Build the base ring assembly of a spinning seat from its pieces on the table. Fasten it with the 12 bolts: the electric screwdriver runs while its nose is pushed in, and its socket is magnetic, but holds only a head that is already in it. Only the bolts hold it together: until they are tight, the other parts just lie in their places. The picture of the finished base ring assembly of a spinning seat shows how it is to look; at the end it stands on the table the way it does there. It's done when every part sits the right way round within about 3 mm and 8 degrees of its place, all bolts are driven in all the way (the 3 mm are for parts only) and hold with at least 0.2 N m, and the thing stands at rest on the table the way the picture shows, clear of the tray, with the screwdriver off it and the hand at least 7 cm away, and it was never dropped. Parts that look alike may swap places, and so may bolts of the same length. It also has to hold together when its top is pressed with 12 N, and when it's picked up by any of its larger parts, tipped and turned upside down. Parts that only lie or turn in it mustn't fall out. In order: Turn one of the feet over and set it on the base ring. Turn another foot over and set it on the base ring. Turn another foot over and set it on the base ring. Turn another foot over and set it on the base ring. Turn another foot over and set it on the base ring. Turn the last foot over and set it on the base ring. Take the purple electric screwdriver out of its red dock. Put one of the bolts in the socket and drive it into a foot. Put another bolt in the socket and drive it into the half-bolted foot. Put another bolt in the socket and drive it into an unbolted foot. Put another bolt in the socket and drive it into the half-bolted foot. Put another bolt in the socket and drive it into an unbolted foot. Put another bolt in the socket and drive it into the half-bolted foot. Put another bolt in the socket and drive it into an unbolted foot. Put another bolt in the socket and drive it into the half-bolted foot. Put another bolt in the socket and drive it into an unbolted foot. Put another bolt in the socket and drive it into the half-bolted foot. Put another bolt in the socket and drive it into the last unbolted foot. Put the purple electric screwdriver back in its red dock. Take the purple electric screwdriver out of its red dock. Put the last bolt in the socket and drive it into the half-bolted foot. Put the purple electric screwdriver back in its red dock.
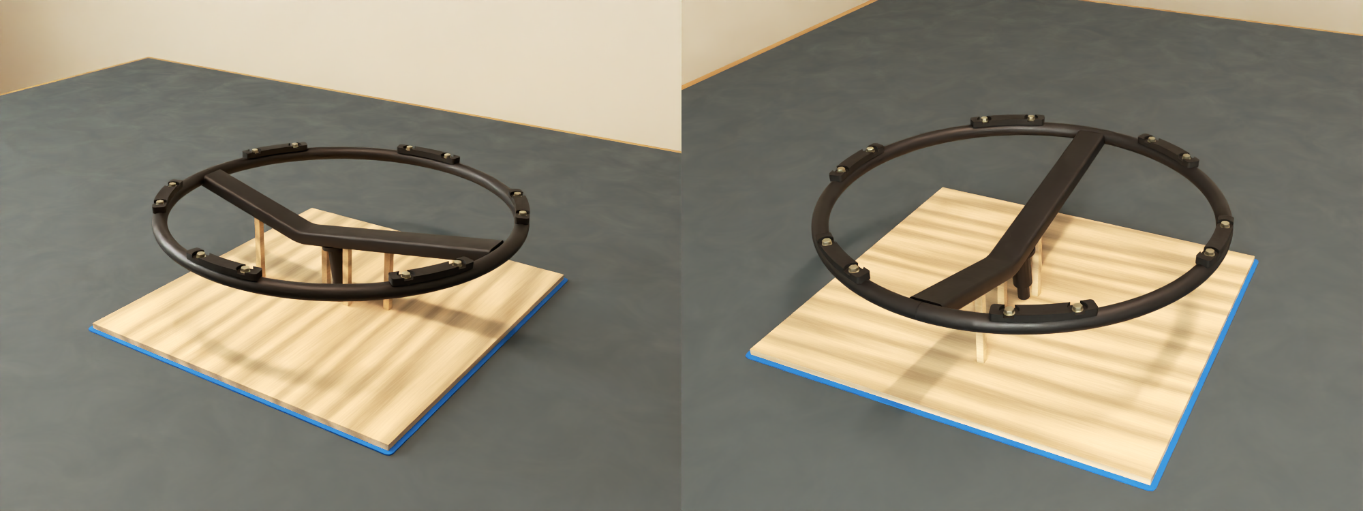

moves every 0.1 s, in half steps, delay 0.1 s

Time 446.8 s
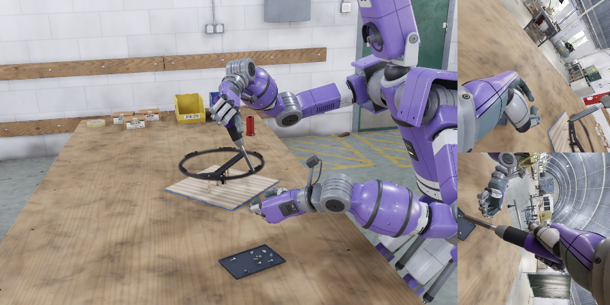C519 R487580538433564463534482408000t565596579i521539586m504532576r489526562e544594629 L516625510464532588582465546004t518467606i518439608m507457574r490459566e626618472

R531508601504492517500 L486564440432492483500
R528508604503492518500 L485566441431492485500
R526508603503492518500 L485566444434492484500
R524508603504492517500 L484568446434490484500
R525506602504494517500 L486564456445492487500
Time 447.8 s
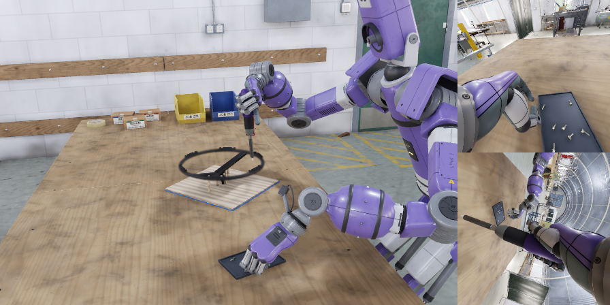C519 R501583590420540456548501413000t565596579i521539586m504532576r489526562e566607674 L511657486471591530572500569004t518467606i518439608m507457574r490459566e617619474

R508534542
R503538518
R500534503500500500500
R500524500
hold
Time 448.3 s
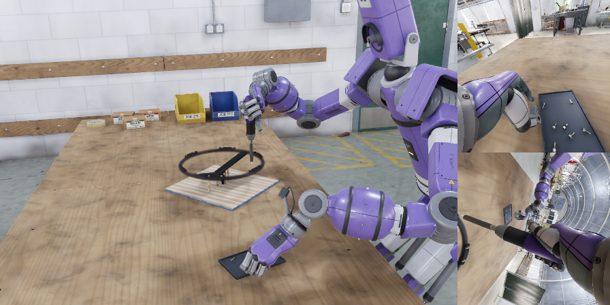C519 R502591597419537455550504413000t565596579i521539586m504532576r489526561e573611679 L510657486471591530572500569004t518467606i518439608m507457574r490459566e617619474

R501504498
R500500500501500498500
R500500500
hold
hold
hold
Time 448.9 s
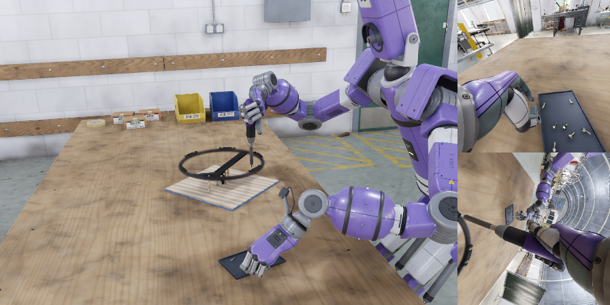C519 R502593597419537455550504413000t565596579i521539586m504532576r489526561e573611679 L510657486471591530572500569004t518467606i518439608m507457574r490459566e617619474

Rm501502491
hold
hold
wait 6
R500504500
R502512501
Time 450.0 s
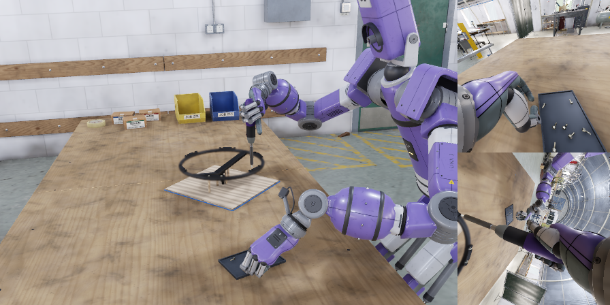C519 R502593597419537455550504413000t565596579i521539586m505532576r489526561e574611679 L510657486471591530572500569004t518467606i518439608m507457574r490459566e617619474

R502514501
R502508501
R502502501
R502502501
hold
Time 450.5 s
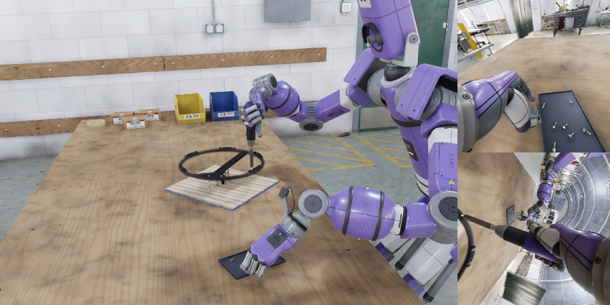C519 R502595598419537455550504413000t565596579i521539586m505532576r489526561e575612679 L510657486471591530572500569004t518467606i518439608m507457574r490459566e617619474

R500504500
hold
hold
hold
hold
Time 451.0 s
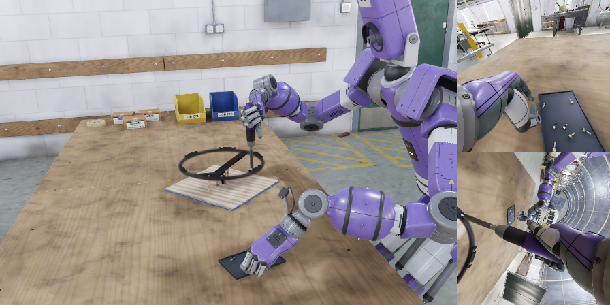C519 R502596598419537455550504413000t565596579i521539586m505532576r489526561e575613679 L510657486471591530572500569004t518467606i518439608m507457574r490459566e617619474

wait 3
R500500503
hold
hold
R500500500
hold
hold
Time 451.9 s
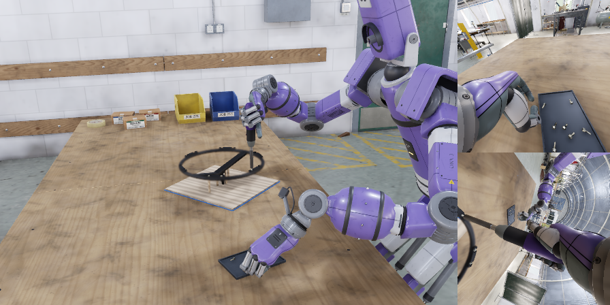C519 R502596598419537455550504413000t565596579i521539586m505532576r489526561e575613679 L510657486471591530572500569004t518467606i518439608m507457574r490459566e617619474

hold
hold
hold
hold
R503500500
hold
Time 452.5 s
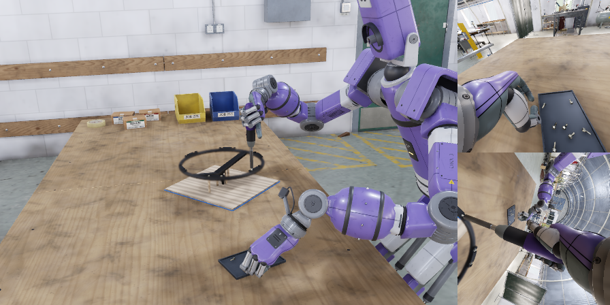C519 R502596598419537455550504413000t565596579i521539586m505532576r489526561e575613679 L510657486471591530572500569004t518467606i518439608m507457574r490459566e617619474

R501500498
R500502500
R502504501
R502504501
hold
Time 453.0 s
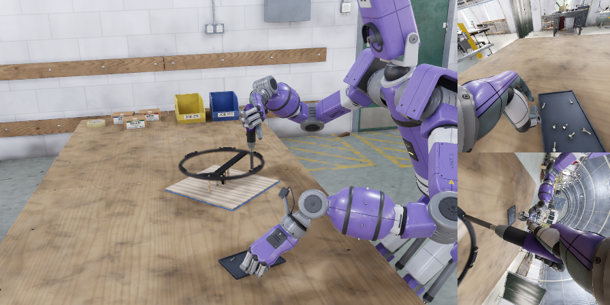C519 R502597598419537455550504413000t565596579i521539586m505532575r489526561e576613679 L511657486471591530572500569004t518467606i518439608m507457574r490459566e617619474

hold
hold
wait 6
R500496503
R500494503
hold
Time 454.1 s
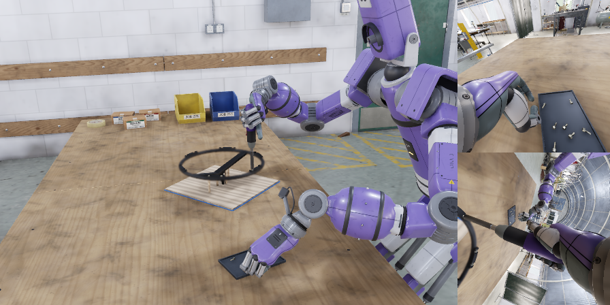C519 R502597598419538455550504413000t565596579i521539586m505532575r489526561e576613679 L510657486471591530572500569004t518467606i518439608m507457574r490459566e617619474

hold
hold
R500500500
hold
R500502500
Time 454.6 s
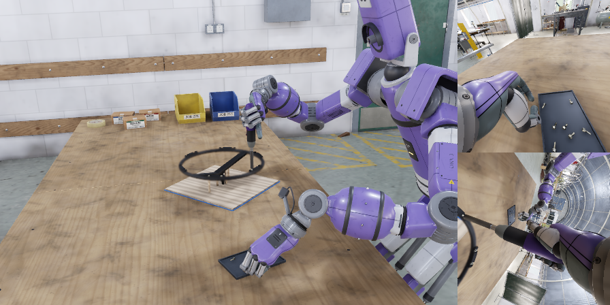C519 R502597598419537455550504413000t565596579i521539586m505532575r489526561e576613679 L510657486471591530572500569004t518467606i518439608m507457574r490459566e617619474

R501502498
R500502497
hold
R500502500
hold
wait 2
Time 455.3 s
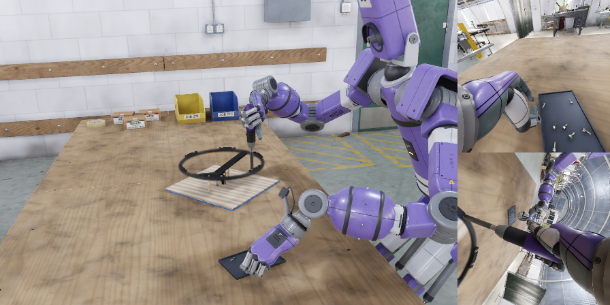C519 R502597598419538455550504413000t565596579i521539586m505532575r489526561e576613679 L511657486471591530572500569004t518467606i518439608m507457574r490459566e617619474

hold
R500500500
R502496501
R500494503
hold
R500496500
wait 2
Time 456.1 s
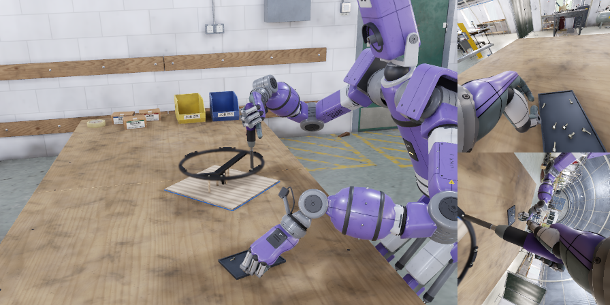C519 R502596598419538455550504413000t565596579i521539586m505532575r489526561e575613679 L511657486471591530572500569004t518467606i518439608m507457574r490459566e617619474

hold
hold
hold
R500502500
hold
R498504499
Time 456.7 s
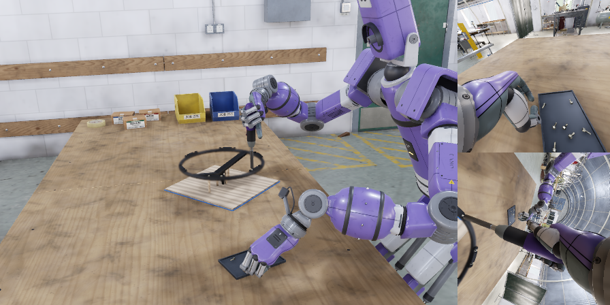C519 R502597598419538455550504413000t565596579i521539586m505532575r489526561e575613679 L511657486471591530572500569004t518467606i518439608m507457574r490459566e617619474

hold
hold
hold
hold
hold
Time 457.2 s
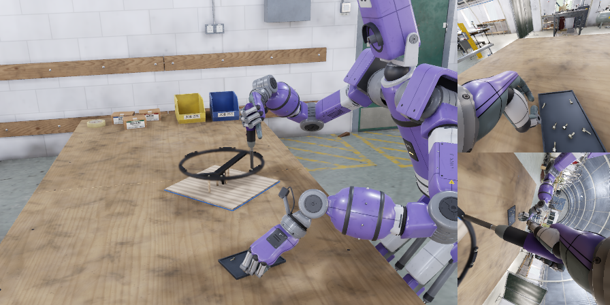C519 R502597598419538455550504413000t565596579i521539586m505532575r489526561e575613679 L511657486471591530572500569004t518467606i518439608m507457574r490459566e617619474

hold
hold
R500498503
R503494503
R501494498
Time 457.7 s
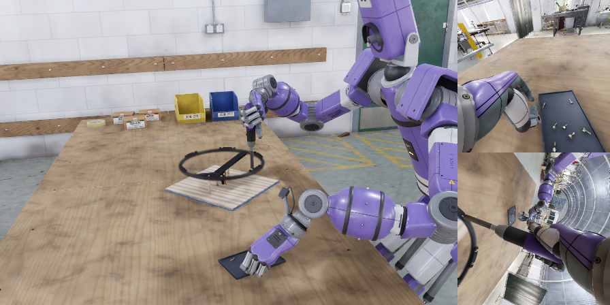C519 R502597598419538455550504413000t565596579i521539586m505532575r489526561e575612679 L511657486471591530572500569004t518467606i518439608m507457574r490459566e617619474

R501496496
hold
hold
hold
R500500500
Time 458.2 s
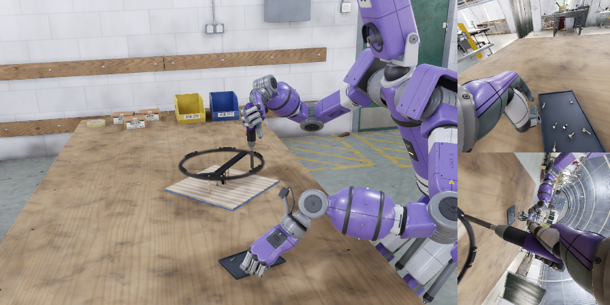C519 R502596598419537455550504413000t565596579i521539586m505532575r489526561e575613679 L510657486471591530572500569004t518467606i518439608m507457574r490459566e617619474

R500502500
R502502501
R502504501
R500504503
hold
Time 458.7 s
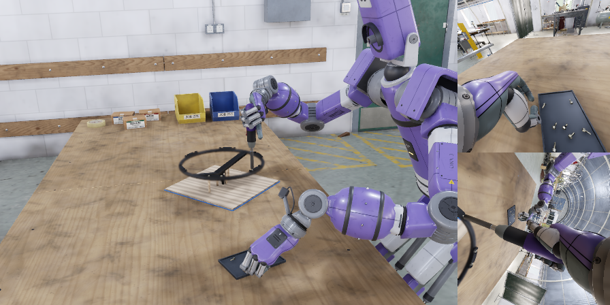C519 R502597598419537455550504413000t565596579i521539586m505532575r489526561e576613679 L510657486471591530572500569004t518467606i518439608m507457574r490459566e617619474

hold
hold
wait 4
R502496501
R502492501
hold
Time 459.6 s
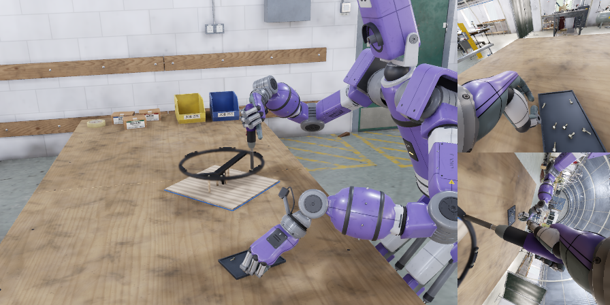C519 R502597598419538455550504413000t565596579i521539586m505532575r489526561e576613679 L510657486471591530572500569004t518467606i518439608m507457574r490459566e617619474

R500496497
R500498497
hold
R500500500
R499502502
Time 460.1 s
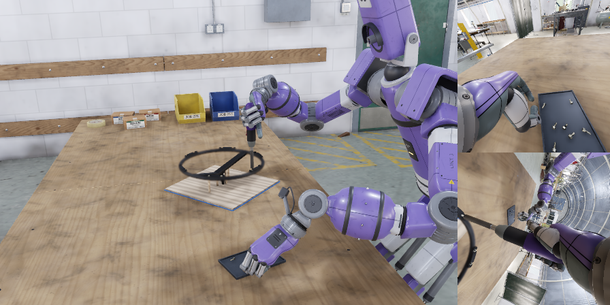C519 R502596598419538455550504413000t565596579i521539586m505532575r489526561e575613679 L510657486471591530572500569004t518467606i518439608m507457574r490459566e617619474

hold
R500502500
R501502498
hold
hold
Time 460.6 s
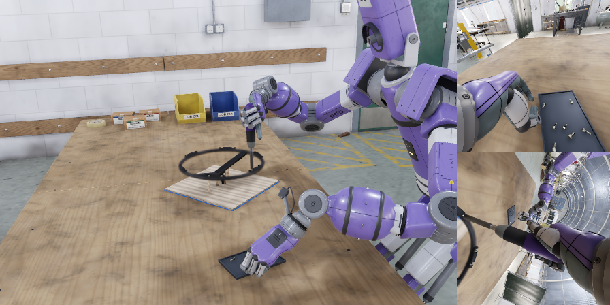C519 R502597598419537455550504413000t565596579i521539586m505532575r489526561e576613679 L510657486471591530572500569004t518467606i518439608m507457574r490459566e617619474

hold
hold
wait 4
R502494501
R502490501
hold
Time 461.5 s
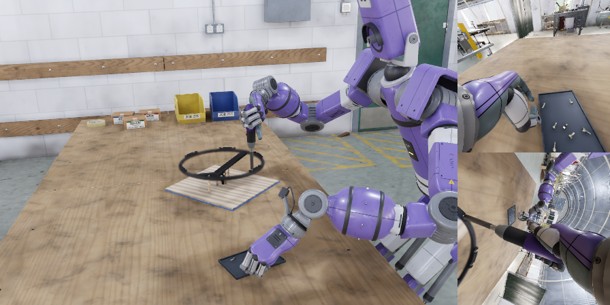C519 R502597598419537455550504413000t565596579i521539586m505532575r489526561e575613679 L510657486471591530572500569004t518467606i518439608m507457574r490459566e617619474

R501498498
hold
R501502498
R500502500
R500502500
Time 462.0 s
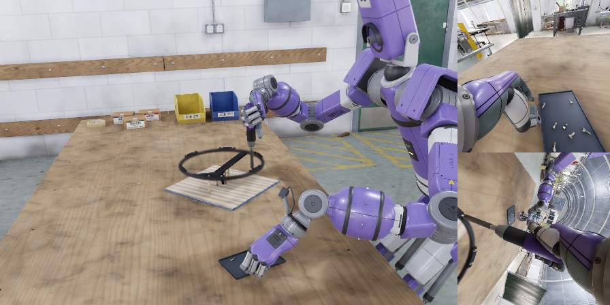C519 R502596598419537455550504413000t565596579i521539586m505532575r489526561e575613679 L510657486471591530572500569004t518467606i518439608m507457574r490459566e617619474

R500502500
R500502500
hold
hold
hold
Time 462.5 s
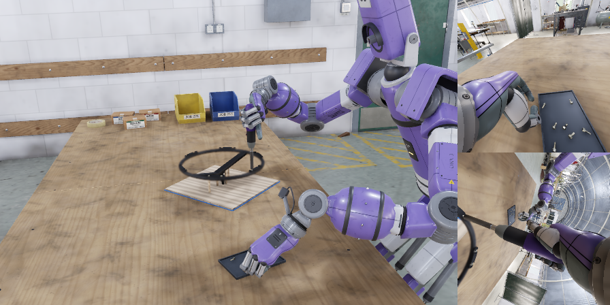C519 R502597598419537455550504413000t565596579i521539586m505532575r489526561e576613679 L510657486471591530572500569004t518467606i518439608m507457574r490459566e617619474

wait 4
R500496500
R500494500
hold
hold
R502500501
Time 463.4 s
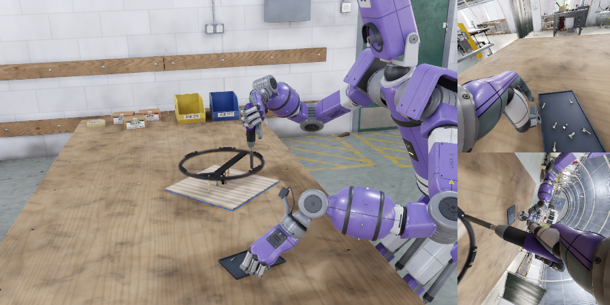C519 R502596598419537455550504413000t565596579i521539586m505532575r489526561e575613679 L510657486471591530572500569004t518467606i518439608m507457574r490459566e617619474

R502502501
R500502500
R498502499
hold
hold
hold
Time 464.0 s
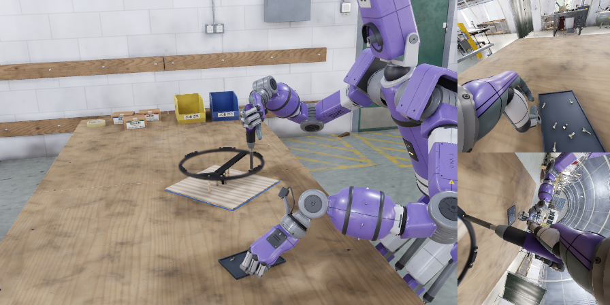C519 R502597597419537455550504413000t565596579i521539586m505532575r489526561e575613679 L510657486471591530572500569004t518467606i518439608m507457574r490459566e617619474

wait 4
R502494501
hold
hold
hold
R500502500
R501504498
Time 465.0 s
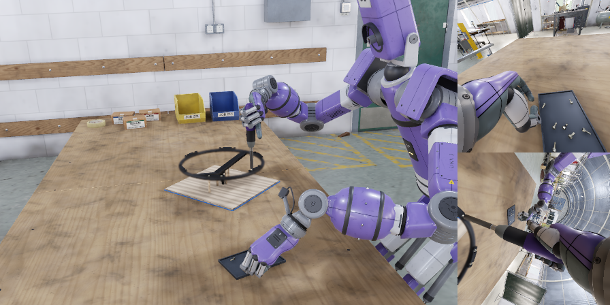C519 R502597598419537455550504413000t565596579i521539586m505532575r489526561e575613679 L510657486471591530572500569004t518467606i518439608m507457574r490459566e617619474

R501504498
R501502498
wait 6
R500502500
R498506499
R498510499
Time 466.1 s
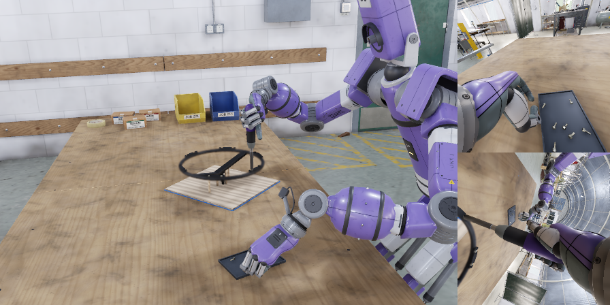C519 R502597597419538455550504413000t565596579i521539586m505532575r489526561e575613679 L511657486471591530572500569004t518467606i518439608m507457574r490459566e617619474

R497512497
R498512499
R497510500
hold
Rm500502491
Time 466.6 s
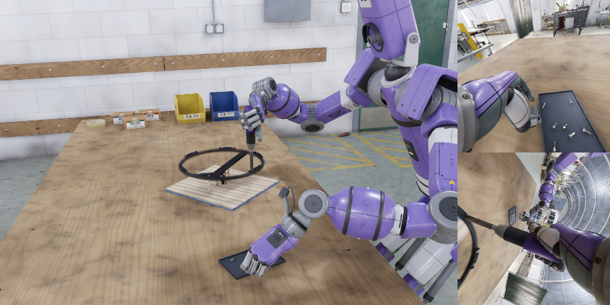C519 R502598597419538455550504413000t565596579i521539586m505532575r489526561e575613679 L511657486471591530572500569004t518467606i518439608m507457574r490459566e617619474

hold
hold
hold
hold
hold
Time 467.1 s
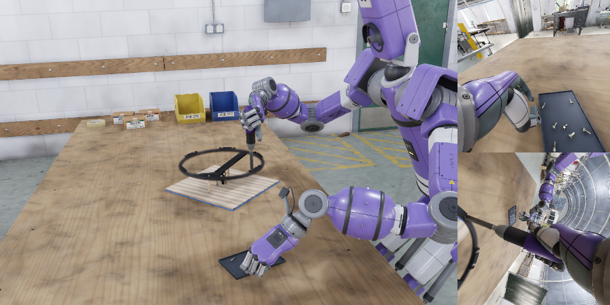C519 R502598597419538455550504413000t565596579i521539586m505532575r489526561e575613679 L511657486471591530572500569004t518467606i518439608m507457574r490459566e617619474

R500508500
hold
hold
hold
hold
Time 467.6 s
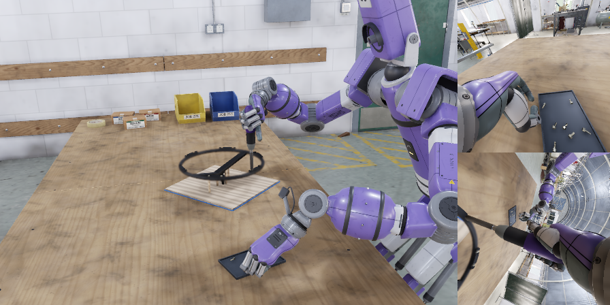C519 R502599597419538455550504413000t565596579i521539586m505532575r489526561e575613679 L511657486471591530572500569004t518467606i518439608m507457574r490459566e617619474

hold
hold
hold
hold
hold
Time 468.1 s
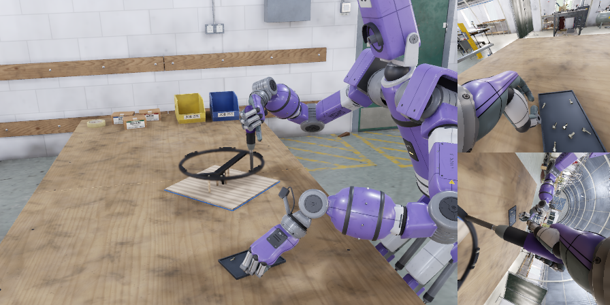C519 R502599597419538455550504413000t565596579i521539586m505532575r489526561e576613679 L511657486471591530572500569004t518467606i518439608m507457574r490459566e617619474

R498506499
hold
hold
hold
R500508500
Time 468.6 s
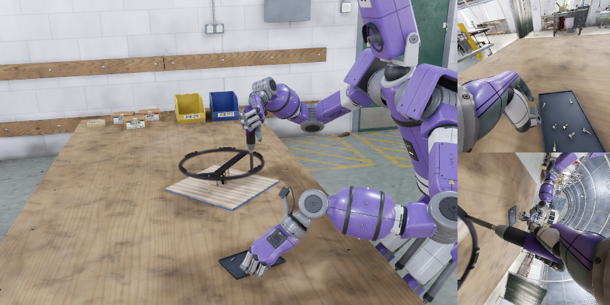C519 R502599597419538455550504413000t565596579i521539586m505532575r489526561e575613679 L511657486471591530572500569004t518467606i518439608m507457574r490459566e617619474

hold
hold
R497506500
hold
hold
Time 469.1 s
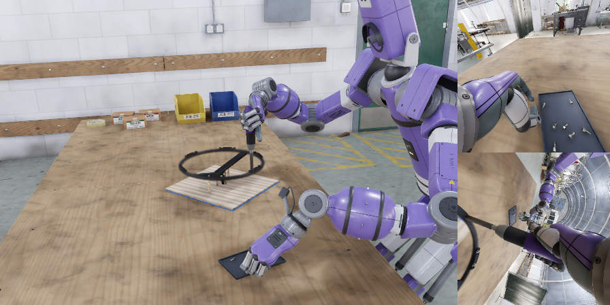C519 R502599597419538455550504413000t565596579i521539586m505532575r489526561e576613679 L511657486471591530572500569004t518467606i518439608m507457574r490459566e617619474

R498508499
hold
hold
hold
R499508502
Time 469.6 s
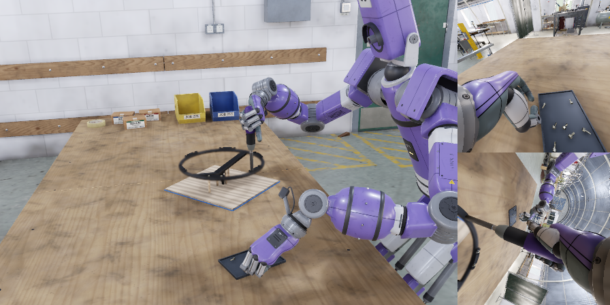C519 R502599597419538455550504413000t565596579i521539586m505532575r489526561e576614679 L511657486471591530572500569004t518467606i518439608m507457574r490459566e617619474

hold
hold
hold
hold
hold
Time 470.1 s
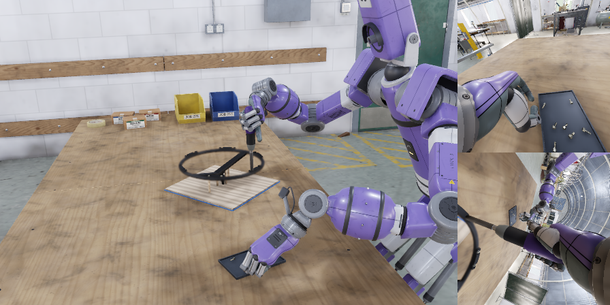C519 R502599597419538455550504413000t565596579i521539586m505532575r489526561e576614679 L511657486471591530572500569004t518467606i518439608m507457574r490459566e617619474

R498506499
Rm501502490
Rr500504493
R498508499
hold
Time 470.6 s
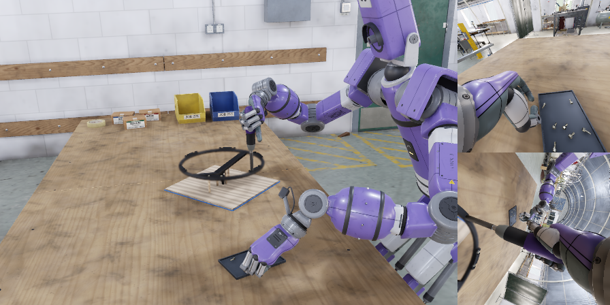C519 R502599597419538455550504413000t565596579i521540586m505532575r489526561e576614679 L511657486471591530572500569004t518467606i518439608m507457574r490459566e617619474

hold
hold
hold
hold
hold
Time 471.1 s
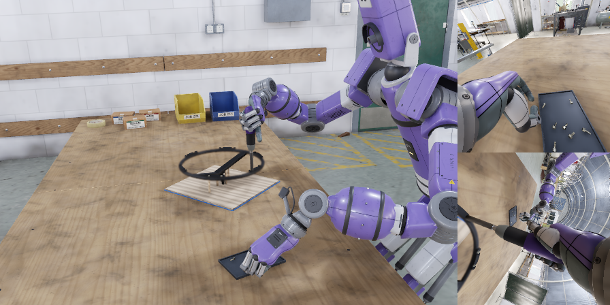C519 R502599597419539455550504413000t565596579i521539586m505532575r489526561e576614679 L511657486471591530572500569004t518467606i518439608m507457574r490459566e617619474

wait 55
R498504499 L500502506498502499500t500501500i500499500
R498502499 L500502516494506495500
R498498499 L497502534487512491500
R498494499 L495504560476522485500
R500492500 L494508580469530478500
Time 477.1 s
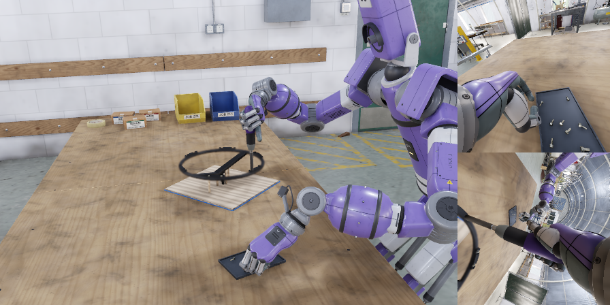C519 R502598597419539456550504413000t565596579i521539586m505532575r489526561e575613679 L511657491476594526576501565005t518468606i518438608m507457575r490459566e613619476

R500486500 L492508591464534474500e433500531
R500474500 L493506587467532477500
R500464500 L497506570473526482500
R500462500 L499510547482518487500
R500466500 L500516521
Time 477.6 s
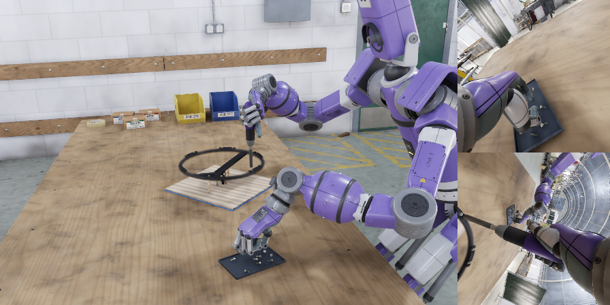C519 R502593597419538455550504413000t566596579i521540586m505532575r489526561e573611678 L510660510498600502590500543005t518468606i518438608m507457575r490459566e599620484

R500476500 L500516506
L502510501500500500500
R502496501 L500502500
hold
hold
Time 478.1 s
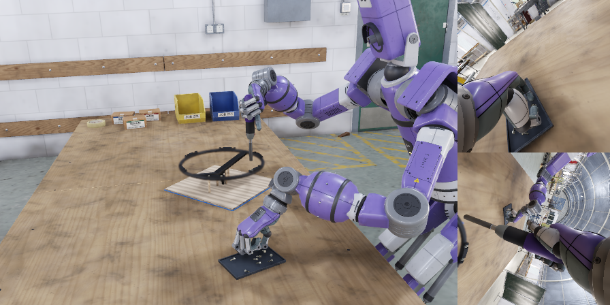C519 R502589597419537455550504413000t566596579i521540586m505532575r489526561e572609678 L510662512500600500591500541005t518468606i518438608m507457575r490459566e599621485

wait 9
L500502500
hold
L500504500
L500504500
L500504500
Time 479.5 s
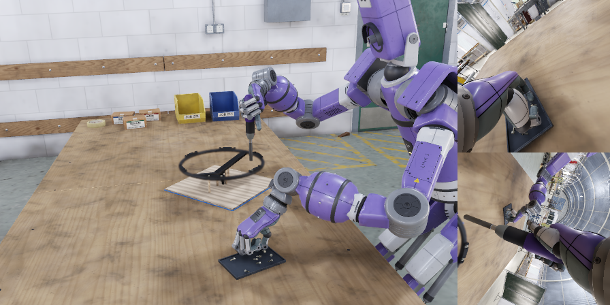C519 R502589597419537455550504413000t566596579i521540586m505532575r489526561e572610678 L510663512500600500591500541005t518468606i518438608m507457575r490459566e599621485

L499504502
L500500500
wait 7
L502502501
hold
Lt500496500i500504500
L500502500t500495500i500505500
Li501505500
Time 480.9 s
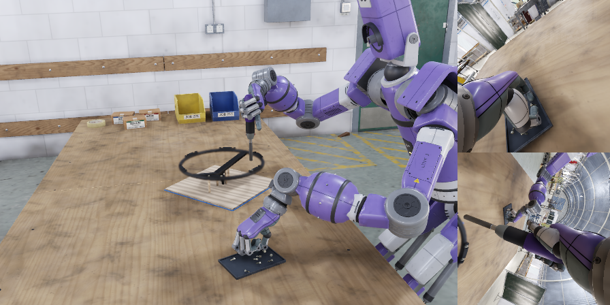C519 R502589597419537455550504413000t566596579i521540586m505532575r489526561e572610678 L510663512500600500591500541004t518467606i518439608m507457575r490459566e599621485

Li501505500
Li501505500
Lt500499500i500504500
Lt500498500i500503500
Lt500496500
